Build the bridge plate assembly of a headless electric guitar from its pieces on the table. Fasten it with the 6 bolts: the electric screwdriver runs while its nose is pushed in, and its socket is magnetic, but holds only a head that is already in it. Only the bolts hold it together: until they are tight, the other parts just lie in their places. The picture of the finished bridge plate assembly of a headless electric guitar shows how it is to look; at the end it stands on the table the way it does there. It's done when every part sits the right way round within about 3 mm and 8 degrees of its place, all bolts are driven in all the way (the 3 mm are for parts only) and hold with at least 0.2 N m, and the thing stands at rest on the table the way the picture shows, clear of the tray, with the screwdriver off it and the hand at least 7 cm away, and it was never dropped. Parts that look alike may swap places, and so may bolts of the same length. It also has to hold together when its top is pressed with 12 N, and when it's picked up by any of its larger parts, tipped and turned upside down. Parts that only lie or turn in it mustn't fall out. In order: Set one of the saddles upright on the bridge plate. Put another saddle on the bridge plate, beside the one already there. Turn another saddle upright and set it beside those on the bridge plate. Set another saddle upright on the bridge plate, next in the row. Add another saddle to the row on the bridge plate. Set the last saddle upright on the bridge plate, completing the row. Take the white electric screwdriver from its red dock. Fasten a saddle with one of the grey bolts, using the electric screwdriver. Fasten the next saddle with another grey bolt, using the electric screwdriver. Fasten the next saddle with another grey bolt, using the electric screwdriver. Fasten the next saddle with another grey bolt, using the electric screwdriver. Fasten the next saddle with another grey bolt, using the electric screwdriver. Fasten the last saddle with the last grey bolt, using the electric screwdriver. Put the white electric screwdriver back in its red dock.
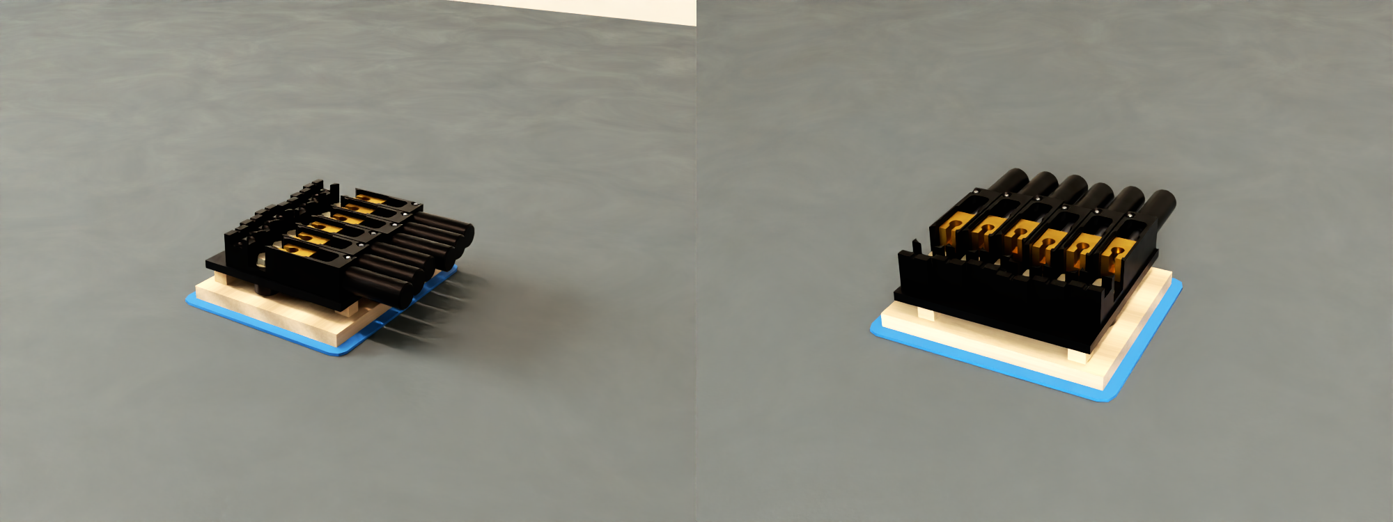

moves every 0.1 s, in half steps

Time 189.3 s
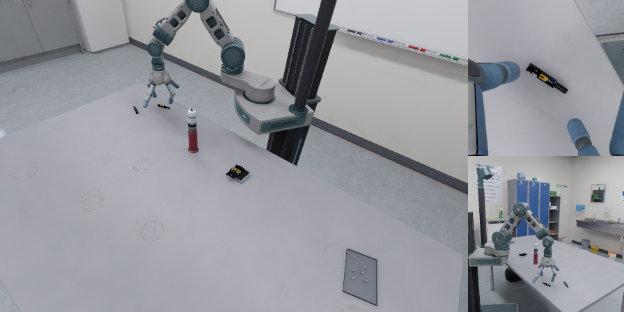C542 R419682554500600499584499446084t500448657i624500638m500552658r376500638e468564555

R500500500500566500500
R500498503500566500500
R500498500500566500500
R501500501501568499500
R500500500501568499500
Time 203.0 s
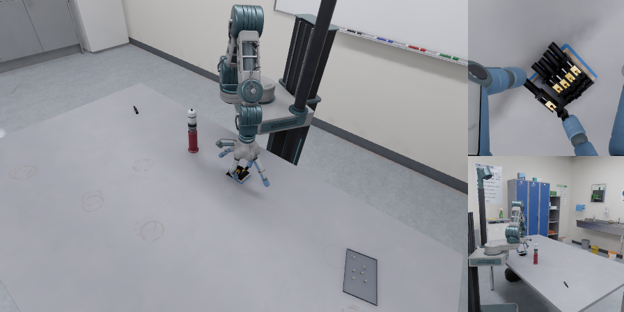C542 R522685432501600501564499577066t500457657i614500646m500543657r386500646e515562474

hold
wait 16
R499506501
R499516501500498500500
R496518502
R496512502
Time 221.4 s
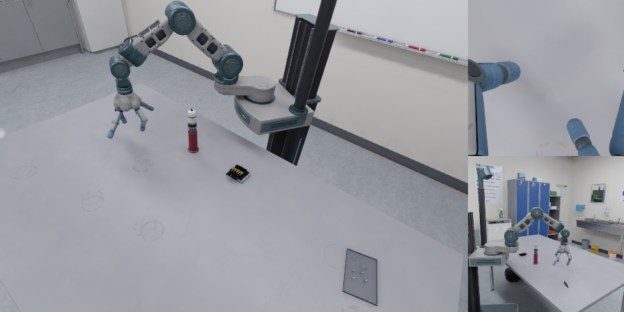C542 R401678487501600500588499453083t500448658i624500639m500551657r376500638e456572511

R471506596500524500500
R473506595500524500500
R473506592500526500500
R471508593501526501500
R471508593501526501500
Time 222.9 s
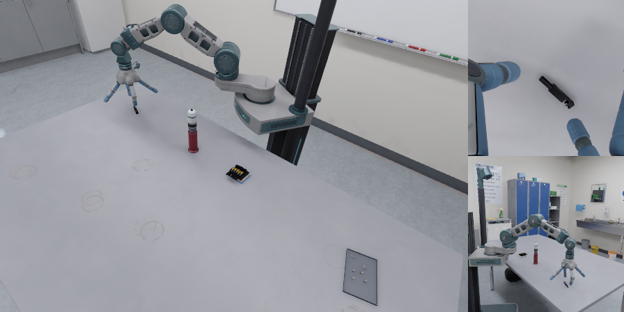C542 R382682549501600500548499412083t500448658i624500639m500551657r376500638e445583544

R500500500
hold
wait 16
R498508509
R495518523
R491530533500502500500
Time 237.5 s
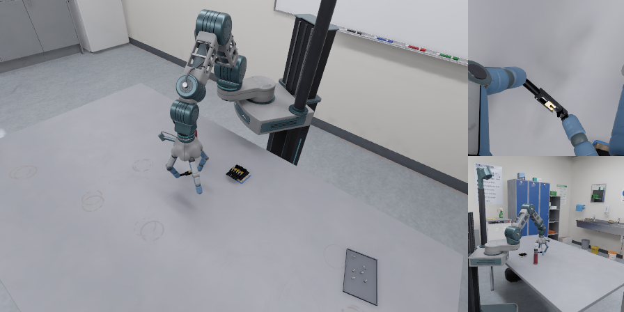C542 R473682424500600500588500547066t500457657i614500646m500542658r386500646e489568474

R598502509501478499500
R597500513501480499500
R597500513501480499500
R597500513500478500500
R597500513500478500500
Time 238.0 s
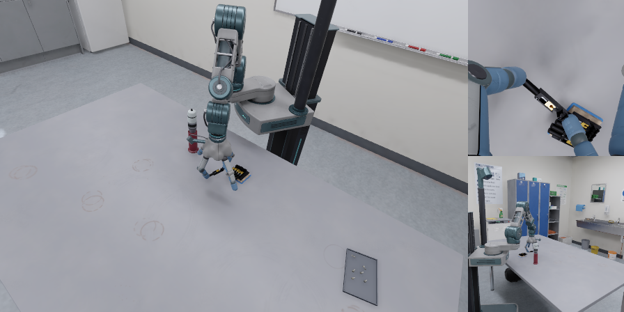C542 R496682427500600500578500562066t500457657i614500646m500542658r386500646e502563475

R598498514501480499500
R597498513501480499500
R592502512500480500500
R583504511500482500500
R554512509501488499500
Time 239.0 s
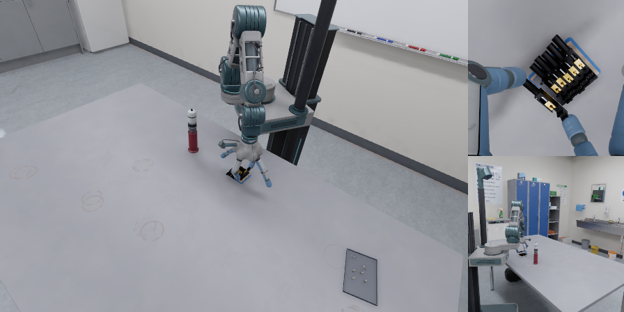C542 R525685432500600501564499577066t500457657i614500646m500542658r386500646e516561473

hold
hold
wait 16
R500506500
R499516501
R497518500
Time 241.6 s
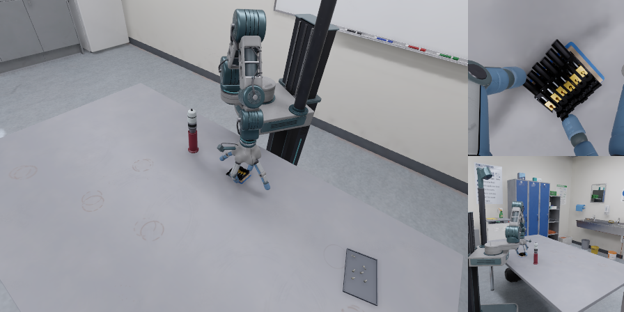C542 R524689432500600501564499577066t500457657i614500646m500542658r386500646e517563470

hold
R501502501
R500502500
R500502500
R499502501
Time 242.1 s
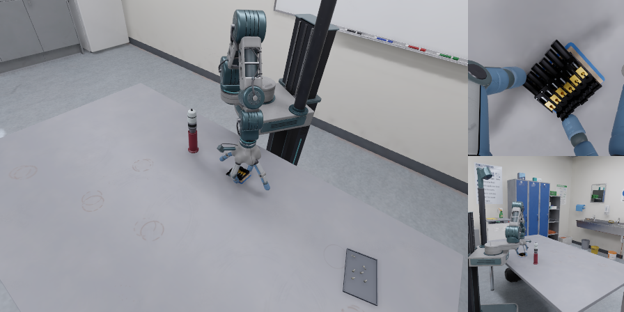C542 R524690432500600501564499577066t500457657i614500646m500542658r386500646e517564469

hold
hold
hold
R500502500
hold
hold
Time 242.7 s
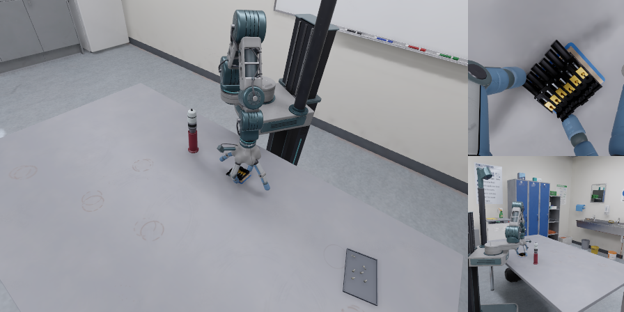C542 R524690432500600501564499577067t500457657i614500646m500543658r386500646e517564469

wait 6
Rt500501500m500498500
Rt500501500m500499500
Rt500498500m500502500
Rt500496500m500504500
Rt500491500i502500498m500509500r498500498
Rt500493500i506500495r494500496
Rt500496500i508500494r493500495
Rr493500495
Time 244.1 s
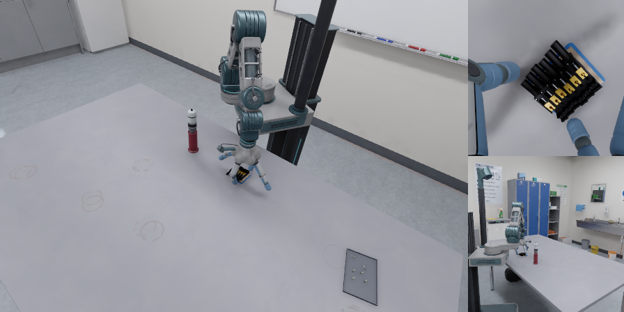C542 R524690432500600501564499577084t500448657i621500641m500551658r380500641e517564469

R500490500i504500496
R500472500r497500498
R500460500
R501454501i501500499
R501462501r499500499
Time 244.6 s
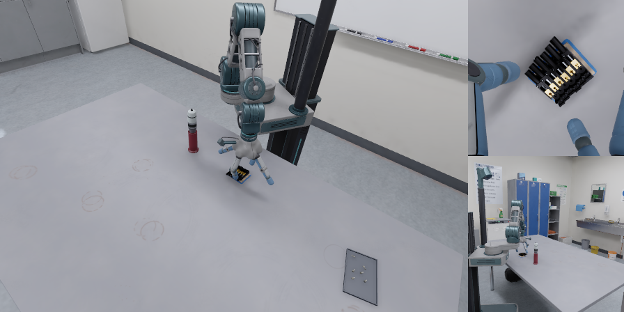C542 R524683432500600500564500577084t500448657i623500639m500552658r377500639e516560475

R500482500
hold
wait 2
R500498500
hold
hold
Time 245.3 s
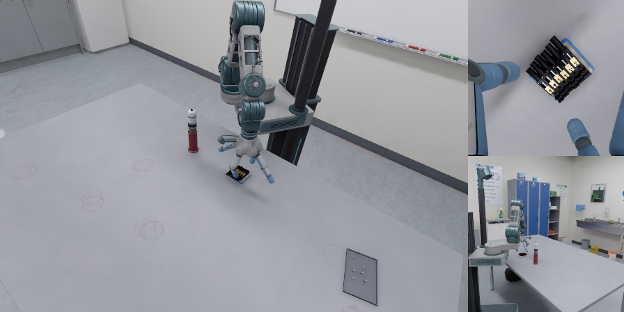C542 R524680432500600501564499577084t500448657i624500638m500552658r376500638e515559476

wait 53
R496494504500502500500
R490484507500508500500
R479466516500518500500
R467450524500528500500
R457436531500534500500
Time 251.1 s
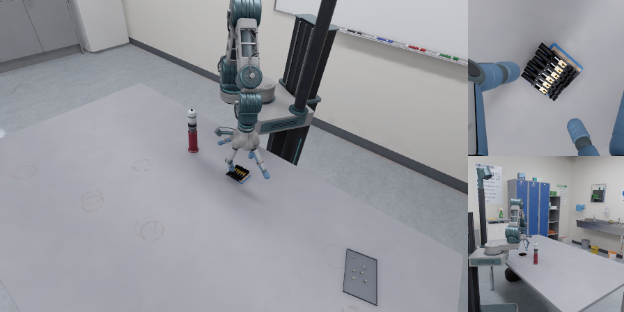C542 R520673435500600500573500569084t500448657i624500638m500552658r376500638e512556484

R451430536500538500500
R449426537500540500500
R449426537501542499500
R451426536503542500500
R451428536503542500500
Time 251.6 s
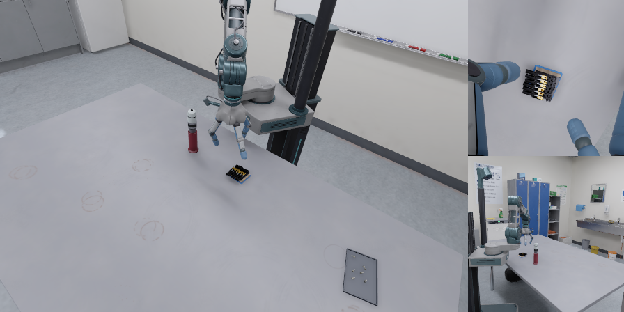C542 R506654445501600500593500537084t500448657i624500638m500552658r376500638e506551507

R449428537501544501500
R446430540501544501500
R446432540503544500500
R444434541501546499500
R441438541501548499500
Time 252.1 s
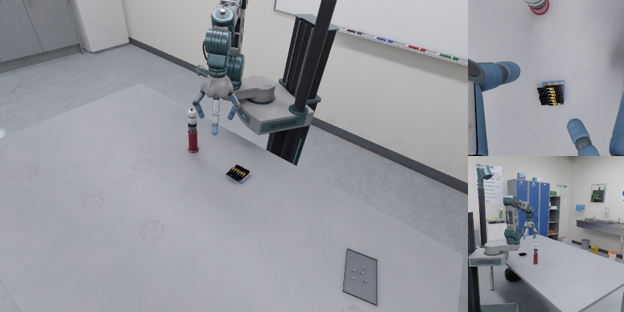C542 R492635455500600500600500497084t500448657i624500638m500552658r376500638e506551524

R438442544503550500500
R435458547501554501500
R430482550501558501500
R435514547500552500500
R446540538500544500500
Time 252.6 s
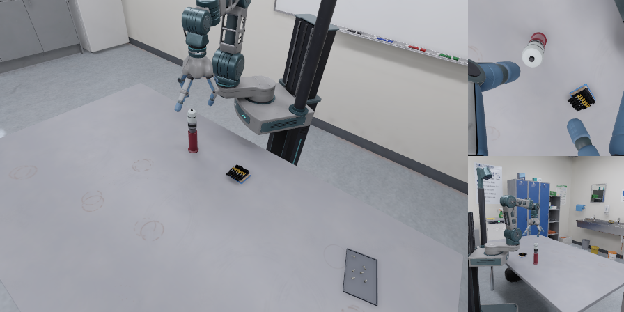C542 R475628468501600500586499450084t500448657i624500638m500552658r376500638e507552531

R463544526501532501500
R477532517501520501500
R488516510
R496506504500502500500
hold
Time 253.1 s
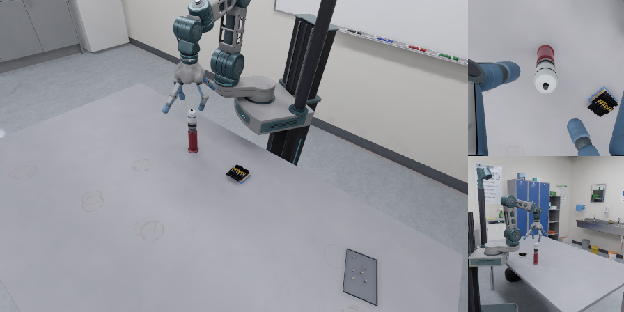C542 R469635472501600500577499436084t500448657i624500638m500552658r376500638e506551530

hold
hold
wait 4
Rt500499500m500501500r501500500
Rt500491502i494500505m500510502r506500505
Rt500478503i483500512m500524503r517500512
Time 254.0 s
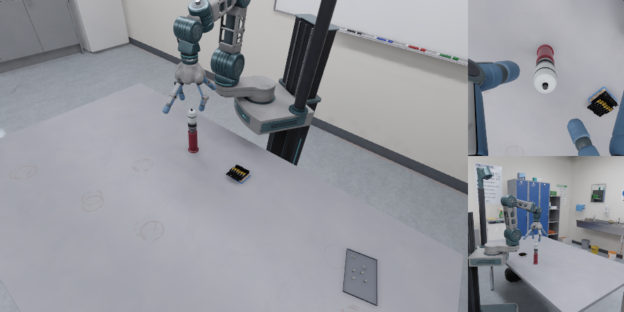C542 R469635472501600500577500436089t500446658i623500639m500554658r378500639e506551530

Rt500469502i475500517m500533501r525500517
Rt500471499i476500514m500532498r524500514
Rt500480497
hold
hold
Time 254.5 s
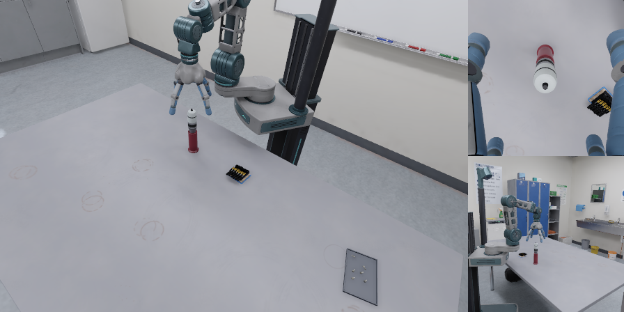C542 R469635472501600500577500436160t500408658i595500657m500592658r405500657e506551530

hold
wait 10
R499506501t500512500i487500501m500488500r513500501
R499520501i487500501
R499536504t500510499i489500499m500490499r512500500
R499548504t500510499i491500499m500491499r510500499
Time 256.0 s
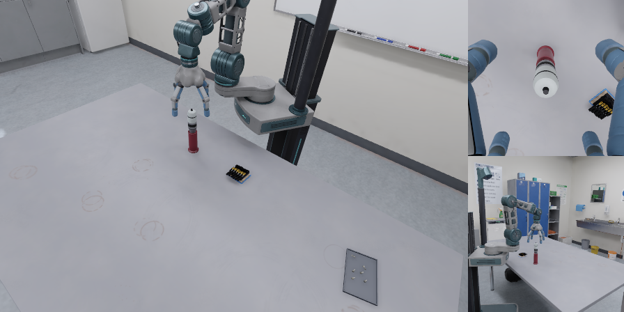C542 R469639472501600500577500436144t500419658i582500658m500582658r418500658e506551530

R499552504t500511499i490500499m500490499r510500499
R497552503t500512500i489500500m500489500r511500500
R499550501t500513500i488500500m500489500r512500500
R501550501t500513500i488500500m500488500r512500500
R500546500t500512500i488500500m500489500r512500500
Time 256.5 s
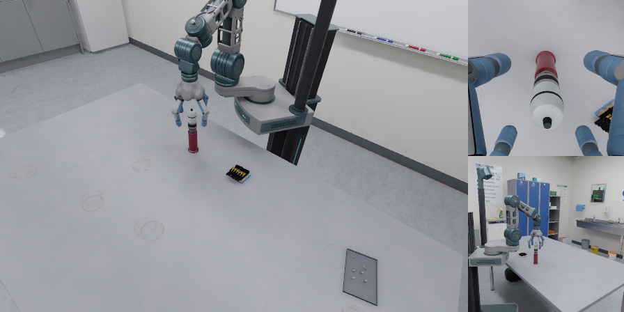C542 R468652473501600500577499436113t500436657i568500658m500568658r433500658e502551524

R500538500t500512500i488500500m500489500r512500500
R500524500t500512500i488500500m500488500r512500500
Rt500512500i488500500m500488500r512500500
Rt500512500i488500500m500488500r512500500
Rt500505500i488500500m500488500r512500500
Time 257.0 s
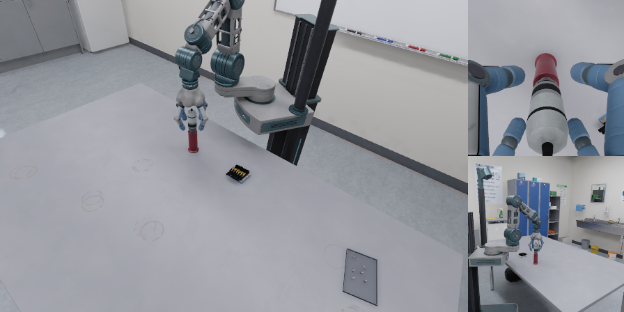C542 R468659473501600500577499436073t500457657i548500658m500549658r452500658e500551521

Rt500505500i489500500m500488500r506500500
Rt500503500i494500500m500494500r506500500
Rt500501500i498500499m500498499r502500499
Rt500503500i496500499m500496499r506500499
Rt500504499i494500498m500493498r507500498
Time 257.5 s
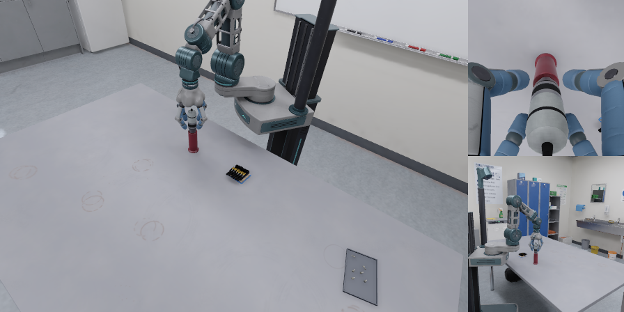C542 R469659473501600500577499436058t500462657i538500657m500539657r461500657e500551521

Rt500506499i491500498m500491498r509500498
Rt500506499i492500498m500492498r508500498
Rt500505499i493500499m500494499r507500499
Rt500504499i495500499m500495499r506500499
Rt500503499i496500499m500496499
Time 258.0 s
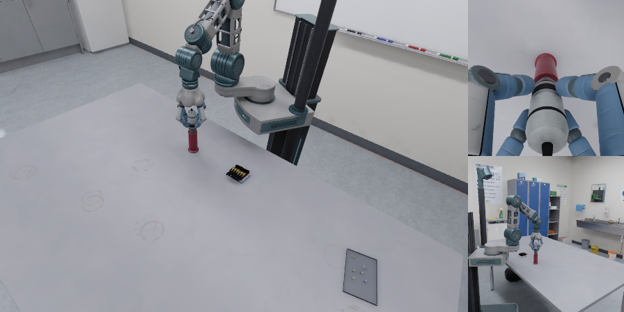C542 R469659473501600500577499436039t500470656i528500655m500528655r473500655e500551521

Rt500503500i496500500m500496500r503500500
Rm500497500r503500500
Rt500502500m500497499
Rt500503500i496500499m500496499r504500499
hold
Rr504500499
Ri495500499
R500502500
hold
Ri496500498
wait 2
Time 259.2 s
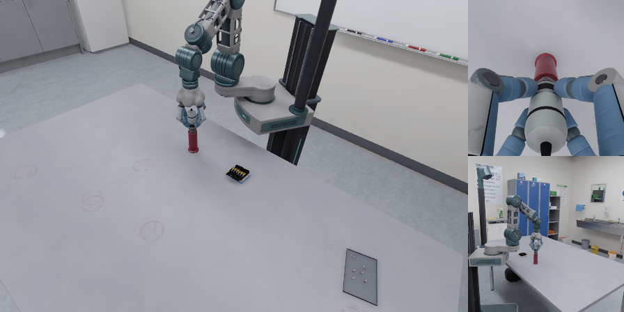C542 R469659473501600500577499436032t500474656i526500656m500526655r475500655e500551521

Rt500503499i494500498m500494498r506500498
Rt500511495i482500492m500482492r518500492
Rt500520489i469500482m500469482r531500482
Rt500522487i465500478m500466478r535500478
R500500500m500466478
R500490500
R500478500
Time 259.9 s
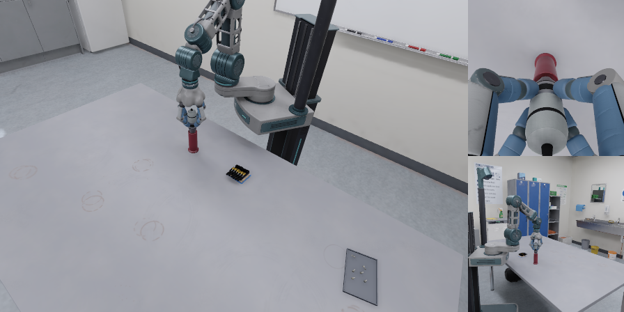C542 R469659473501600500577499436029t500476655i524500655m500524655r476500655e500551522

R500458500
R500440500
R501434501
R500434500
R499434499t500521489
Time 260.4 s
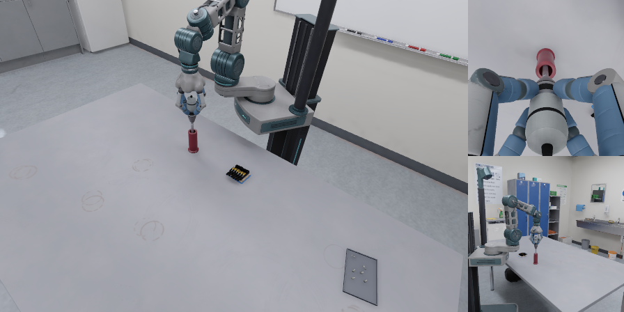C542 R469642473501600500577500436029t500476655i524500655m500524655r476500655e505551529

R499434499
R500434500i466501478r534501478
R500436500i466501478r534501478
R500448500i466501478r534501478
R500464500i466501478r534501478
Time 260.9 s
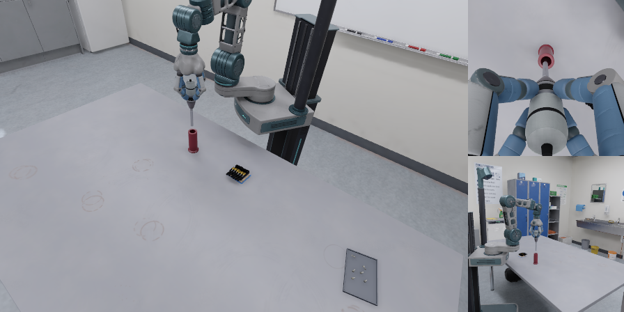C542 R468627473501600500577500436029t500476655i524500655m500524655r476500655e508552533

R500480500i466501478r534501478
Ri466501478r534501478
Ri466501478r534501478
Ri466501478r534501478
Ri466501478r534501478
Ri466501478r534501478
Ri466501478r534501478
Ri466501478r534501478
Ri466501478r534501478
Ri466501478r534501478
Rt500520489i466501478r534501478
Ri466501478r534501478
Ri466501478r534501477
Ri466501478r534501477
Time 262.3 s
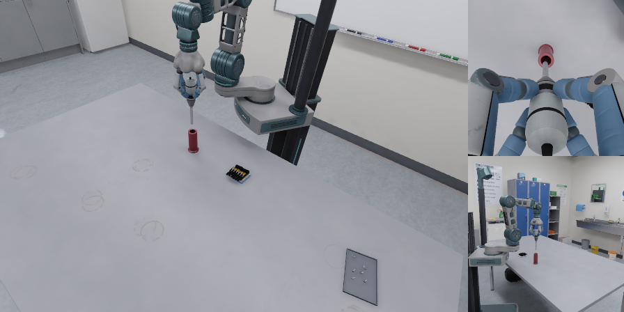C542 R468625473501600500577500436029t500476655i524500655m500524655r476500655e508552533

Ri466501478r534501478
Ri466501478r534501478
Ri466501478r534501478
Ri466501478r534501478
Ri466501478r534501478
Ri466501478r534501477
Ri466501478r534501477
Ri466502478r534502477
Ri466502478r534502477
Ri466502478r534502477
Ri466502478r534502477
Ri466502478r534502478
Ri466502478r534502478
Ri466502478m500466477r534502477
Ri466502478r534502477
Ri466502478r534502477
Ri466502478r534502478
Ri466502478r534502478
Ri466502478r534502478
Ri466502478r534502478
Ri466502478r534502478
Rt500520490i466502478r534502478
Ri466502478r534502478
Ri466502478r534502478
Ri466502478r534502477
Ri466502478r534502477
Ri466502478r534502478
Ri466502478r534502478
Ri466502478r534502477
Ri466502478r534502477
Ri466502478r534502477
Ri466502478r534502478
Ri466502478r534502478
Ri466502478r534502478
Ri466502478r534502477
Ri466502478r534502477
Ri466502478r534502478
Ri466502478r534502478
Ri466502478r534502478
Ri466502478r534502477
Ri466502478r534502477
Ri466503478r534502477
Ri466503478r534503477
Ri466503478r534503477
Ri466503478r534503477
Ri466503478r534503477
Ri466503478r534503477
Ri466503478r534503477
Ri466503478r534503477
Ri466503478r534503477
Ri466503478r534503477
Ri466503478r534503477
Ri466503478r534503477
Ri466503478r534503477
Ri466503478r534503477
Ri466503478r534503477
Ri466503478r534503477
Ri466503478r534503477
Ri466503478r534503477
Ri466503478r534503477
Rt500519490i466503478r534503477
Ri466503478m501465477r534503477
Ri466503478r534503477
Ri466503478r534503477
Ri466503478r534503477
Ri466503478m501465477r534503477
Ri466503478m501465477r534503477
Ri466503478m501465477r534503477
Ri466503478m501465477r534503477
Ri466503478m501465477r534503477
Ri466503478m501465477r534503477
Ri466503478m501465477r534503477
Ri466503478m501465477r534503477
Ri466503477r534503477
Ri466503477r534503477
Ri466503477r534503477
Ri466503478r534503477
Ri466503478m501465476r534503477
Ri466503478m501465476r534503477
Ri466503478m501465476r534503477
Ri466503478m501465476r534503477
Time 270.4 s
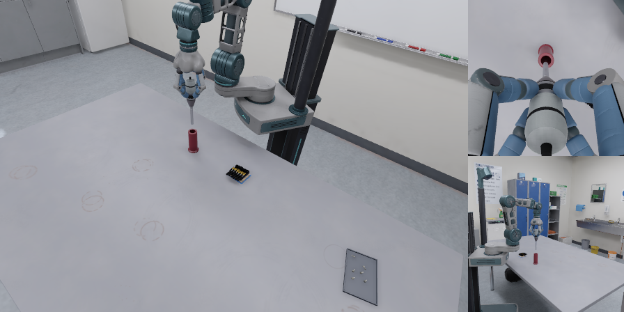C542 R468625473501600500577500436029t500476655i524500655m500524655r476500655e508552533

R499498501500502500500i466503478r534503477 B496500494
R493498510500504500500i466503478r534503477 B486500482
R487496526499508501500i466503478r534503477 B475501467
R482494540499510501500i466503478r534503477 B465502454
R478496542500512500500i466503478r534503477 B456502444
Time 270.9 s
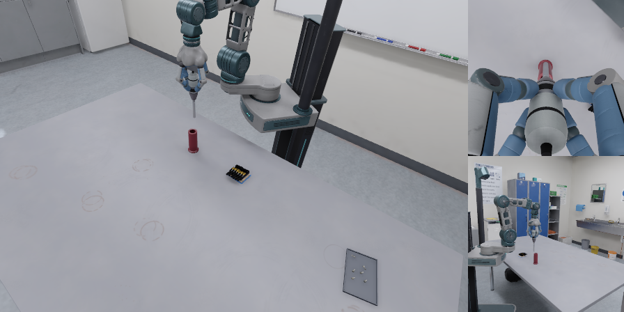C542 R469625486500600500569500428029t500476655i524500655m500524655r476500655e518552543

R483498536500510500500i466503478r534503477 B450503437
R490496532500508500500i466503478r534503477 B446503431
R493498529501506501500i466503478r534503477 B445504430
R498498514i466503478r534503477 B445504431
Ri466503478r534503477 B448503436
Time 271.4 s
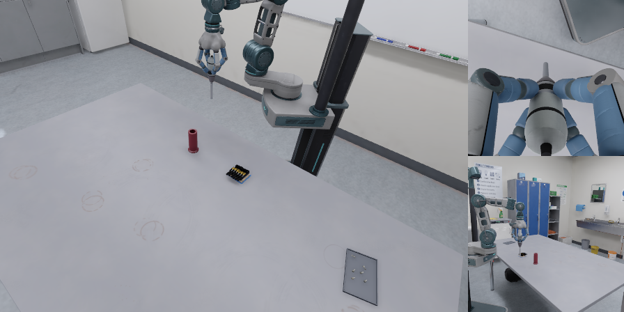C542 R487625530500600500538500408029t500476655i524500655m500524655r476500655e551552562

R502498489500498500500i466503478m501465476r534503477 B454503444
R499498477500496500500t500519491i466503478m501465476r534503477 B462502452
R499498469500494500500i466503478m501465476r534503477 B471501465
R500498459500490500500i466503478m501465476r534503477 B482501479
R501498455500488500500i466503478m501465476r534503477 B492501492
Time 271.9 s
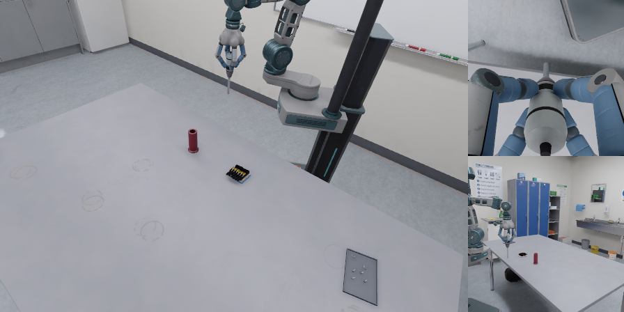C542 R505625541500600500527500404029t500475655i524500655m500524655r476500655e572552567

R499500453500488500500i466503478m501465476r534503477 B494500507
R502500450500488500500i466503478m501465476r534503477 B487500521
R511496447500486500500i466503478m501465476r534503477 B477500535
R513496447500486500500i466503478m501465476r534503477 B469499549
R513498450500488500500i466503478m501465476r534503477 B463498561
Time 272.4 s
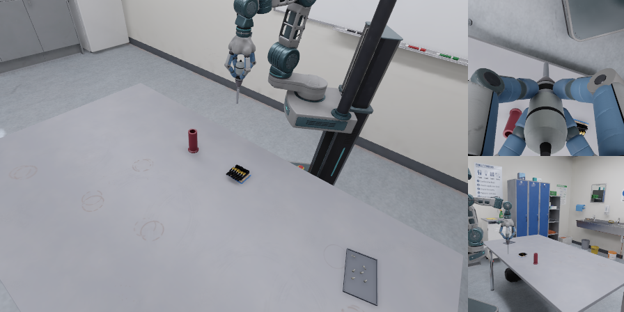C542 R518625516500600500547500412029t500475655i524500655m500524655r476500655e576552558

R515498454500488500500i466503478m501465476r534503477 B457498568
R514496467500490500500i466503478m501465476r534503477 B454497571
R510496480i466503478m501465476r534503477 B453497574
R505498488499498499500i466503478m501465476r534503477 B454497571
R501498501i466503478m501465476r534503477 B457497565
